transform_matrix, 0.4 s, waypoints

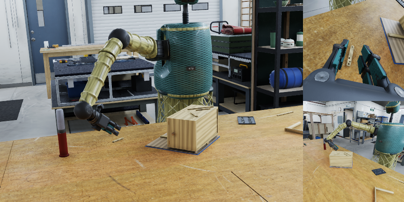R 724 -507 68, -55 57 -61, 72 70 0, 35. Base. Camera 2546 -441 626, -97 7 -22, 8 100 -5
matrix: -0.427 0.718 -0.550 0.724 0.442 0.696 0.566 -0.507 0.789 -0.001 -0.614 0.068; gripper: 0.035
base: 0.000 0.000 0.000

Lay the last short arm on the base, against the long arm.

matrix: -0.430 0.711 -0.556 0.724 0.437 0.703 0.562 -0.507 0.790 -0.001 -0.613 0.040; gripper: 0.027
